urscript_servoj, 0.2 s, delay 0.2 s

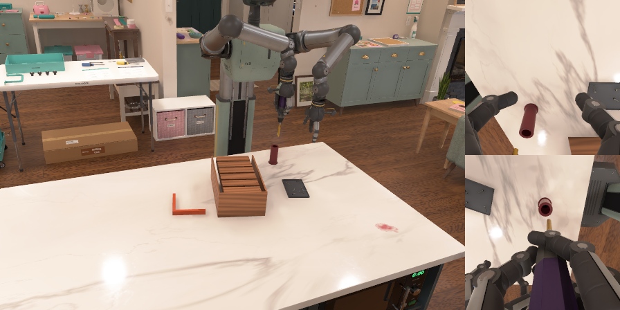R joints 118 10 -107 111 -68 21 4, 428 10 1038, 0 1 -100, -99 -13 0, 23, tips 0 -12 143, 23 -7 141, 0 30 146, -23 -7 140. L joints 112 24 -125 103 -61 16 -35, 513 137 941, -4 0 -100, 93 -37 -4, 70, tips 0 51 145, 23 -103 129, 0 -37 139, -23 -102 129. Torso joints 760. Base. Camera 1991 -935 1729, -81 36 -46, 38 92 5
servoj([2.0562, 0.1745, -1.8699, 1.9452, -1.1932, 0.3636, 0.0687]) # right
rq_move(208) # right
set_thumb([0.000, -0.012, 0.143]) # right
set_index([0.023, -0.007, 0.141]) # right
set_middle([0.000, 0.030, 0.146]) # right
set_ring([-0.023, -0.007, 0.140]) # right
servoj([1.9497, 0.4174, -2.1895, 1.7956, -1.0641, 0.2748, -0.6155]) # left
rq_move(114) # left
set_thumb([0.000, 0.051, 0.145]) # left
set_index([0.023, -0.103, 0.129]) # left
set_middle([0.000, -0.037, 0.139]) # left
set_ring([-0.023, -0.102, 0.129]) # left
set_torso([0.760])
set_base([0.000, 0.000, 0.0000])

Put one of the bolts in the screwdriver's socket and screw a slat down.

servoj([2.1544, 0.0929, -1.8178, 1.8512, -1.2115, 0.5059, 0.2943]) # right
rq_move(237) # right
set_thumb([0.000, 0.015, 0.128]) # right
set_index([0.023, -0.008, 0.140]) # right
set_middle([0.000, 0.000, 0.136]) # right
set_ring([-0.023, -0.008, 0.141]) # right
servoj([1.7789, 0.4191, -2.1948, 1.7225, -1.0325, 0.1645, -0.3231]) # left
rq_move(171) # left
set_thumb([0.000, 0.036, 0.133]) # left
set_index([0.023, -0.102, 0.129]) # left
set_middle([0.000, -0.021, 0.131]) # left
